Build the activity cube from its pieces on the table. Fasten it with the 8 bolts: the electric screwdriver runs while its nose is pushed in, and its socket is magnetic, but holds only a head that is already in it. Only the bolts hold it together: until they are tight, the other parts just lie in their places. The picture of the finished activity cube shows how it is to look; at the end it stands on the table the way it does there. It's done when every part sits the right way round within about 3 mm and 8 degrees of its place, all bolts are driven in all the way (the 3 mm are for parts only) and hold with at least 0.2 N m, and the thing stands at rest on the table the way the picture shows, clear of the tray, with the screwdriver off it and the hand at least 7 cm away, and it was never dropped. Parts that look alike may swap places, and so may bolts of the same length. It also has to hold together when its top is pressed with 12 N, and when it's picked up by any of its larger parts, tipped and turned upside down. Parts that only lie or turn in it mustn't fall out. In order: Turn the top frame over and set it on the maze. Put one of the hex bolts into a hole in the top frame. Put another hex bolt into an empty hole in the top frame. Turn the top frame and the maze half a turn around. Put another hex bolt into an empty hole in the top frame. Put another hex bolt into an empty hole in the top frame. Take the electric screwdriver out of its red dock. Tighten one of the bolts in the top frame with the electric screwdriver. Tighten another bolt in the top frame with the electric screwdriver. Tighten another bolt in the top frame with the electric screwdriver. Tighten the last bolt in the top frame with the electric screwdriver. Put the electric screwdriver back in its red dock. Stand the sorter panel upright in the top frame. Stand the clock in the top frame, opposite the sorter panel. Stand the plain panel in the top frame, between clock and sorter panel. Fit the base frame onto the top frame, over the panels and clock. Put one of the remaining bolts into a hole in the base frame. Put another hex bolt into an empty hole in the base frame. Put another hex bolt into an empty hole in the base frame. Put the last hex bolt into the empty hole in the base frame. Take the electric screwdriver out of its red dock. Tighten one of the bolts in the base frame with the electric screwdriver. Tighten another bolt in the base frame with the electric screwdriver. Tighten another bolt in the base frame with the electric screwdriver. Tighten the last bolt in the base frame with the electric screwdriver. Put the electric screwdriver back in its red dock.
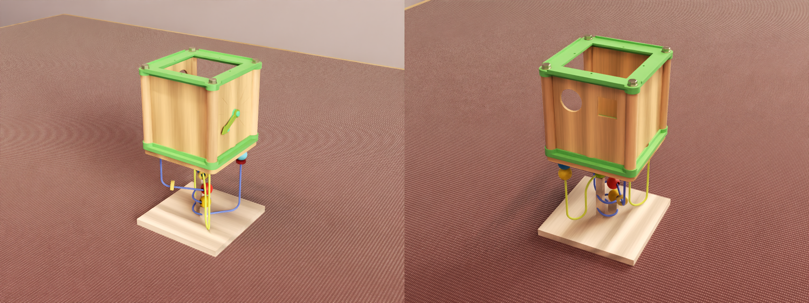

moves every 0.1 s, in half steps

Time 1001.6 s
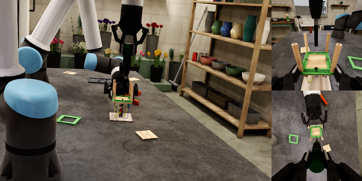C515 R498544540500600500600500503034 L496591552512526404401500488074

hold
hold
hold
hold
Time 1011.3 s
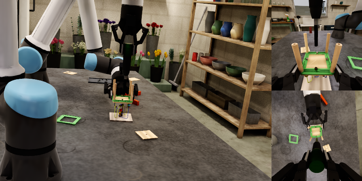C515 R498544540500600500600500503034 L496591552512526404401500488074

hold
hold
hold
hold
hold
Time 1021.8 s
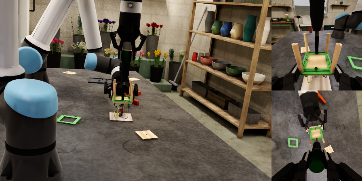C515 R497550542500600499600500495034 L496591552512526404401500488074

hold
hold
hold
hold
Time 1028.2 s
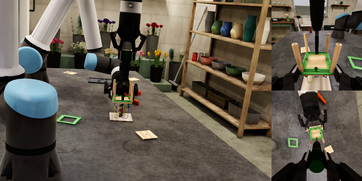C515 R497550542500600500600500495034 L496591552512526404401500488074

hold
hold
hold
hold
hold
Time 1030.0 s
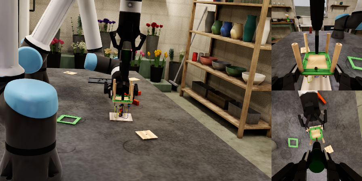C515 R497549542500600500600500495034 L496591552512526404401500488074

R489478508500496500500
R477486517500492500500
R471496522500492500500
R470502521501492502500
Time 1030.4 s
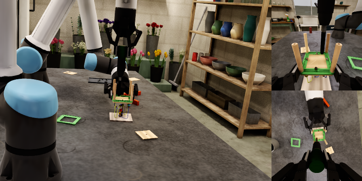C515 R492547546500600500600500500034 L496591552512526404401500488074

R475506516501492502500
R487508509
R497508504
R501506502
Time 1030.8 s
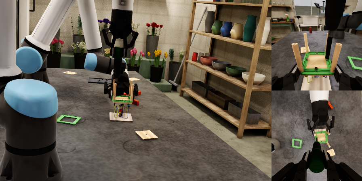C515 R490548547500600500600500503034 L496591552512526404401500488074

R500504500
R500506500
hold
R500506500
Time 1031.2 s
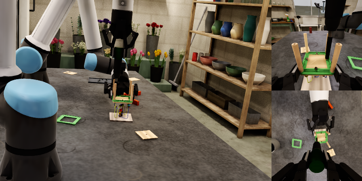C515 R490549547500600500600500503034 L496591552512526404401500488074

R500506500
hold
R500506500
hold
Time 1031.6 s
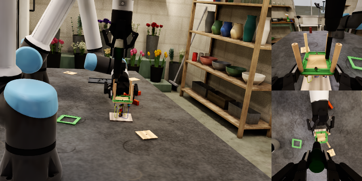C515 R490549547500600500600500503034 L496591552512526404401500488074

hold
R500506500
hold
hold
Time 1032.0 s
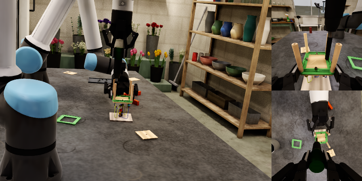C515 R490549548500600500600500503034 L496591552512526404401500488074

hold
R499508498
R500508500500502500500
hold
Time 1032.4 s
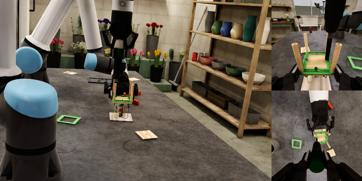C515 R490549548500600500600500502034 L496591552512526404401500488074

R499506498500502500500
hold
R500506500500502500500
R500508500
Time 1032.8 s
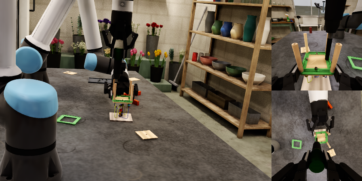C515 R490550548500600500600500501034 L496591552512526404401500488074

R500508500500502500500
hold
R500506500500502500500
hold
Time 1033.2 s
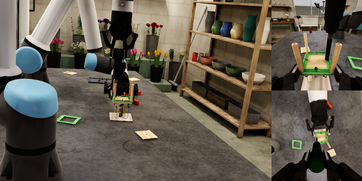C515 R490550548500600500600500500034 L496591552512526404401500488074

R499508498500502500500
hold
R499508498500502500500
hold
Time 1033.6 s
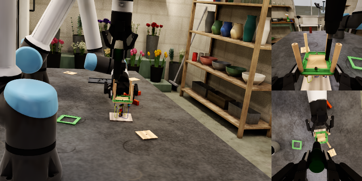C515 R490550548500600500600500499034 L496591552512526404401500488074

R500506500500502500500
hold
R500508500500502500500
R501508497501504502500
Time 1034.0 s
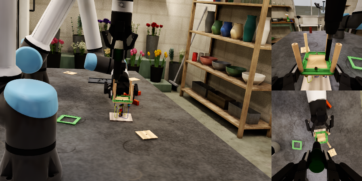C515 R490550548500600500600500497034 L496591552512526404401500488074

hold
R500508500500502500500
hold
R500506500500502500500
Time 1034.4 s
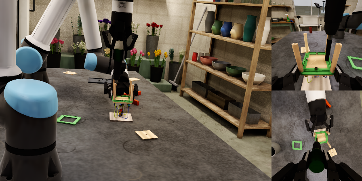C515 R490550548500600500600500496034 L496591552512526404401500488074

hold
R499508498500502500500
hold
R500506500500502500500
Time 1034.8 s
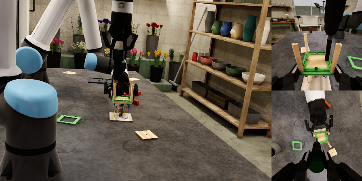C515 R490550548500600500600500494034 L496591552512526404401500488074

R500506500
R500508500500502500500
R500498500500500500500 L500500500500500500500
hold
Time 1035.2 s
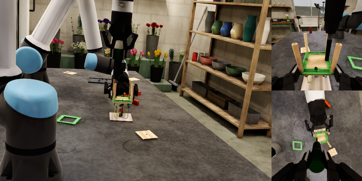C515 R490550548500600500600500494034 L496591552512525404401500488074

hold
hold
hold
hold
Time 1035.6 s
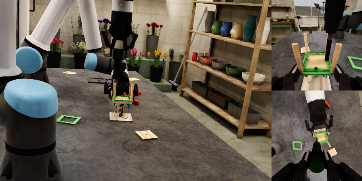C515 R490550548500600500600500494034 L496591552512526404401500488074

hold
hold
hold
hold
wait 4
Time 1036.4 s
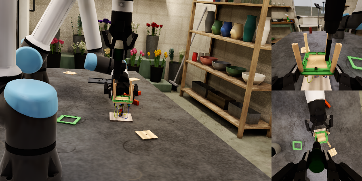C515 R490550548500600500600500494034 L496591552512526404401500488074

hold
hold
hold
hold
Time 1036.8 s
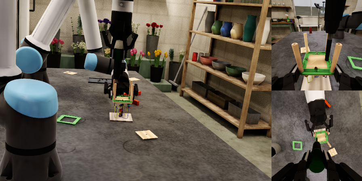C515 R490550548500600500600500494034 L496591552512526404401500488074

hold
hold
hold
hold
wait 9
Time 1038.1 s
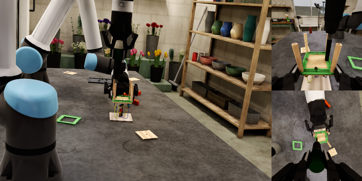C515 R490550548500600500600500494034 L496591552512526404401500488074

hold
hold
hold
hold
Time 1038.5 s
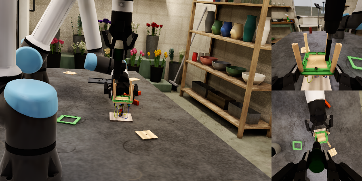C515 R490550548500600500600500494034 L496591552512526404401500488074

hold
hold
hold
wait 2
R500500500
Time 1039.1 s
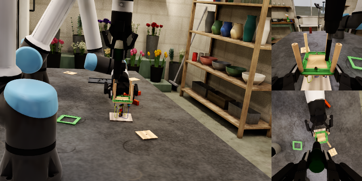C515 R490550548500600500600500494034 L496591552512526404401500488074

R500496500
R502488499
R507480501
R519478501500496500500
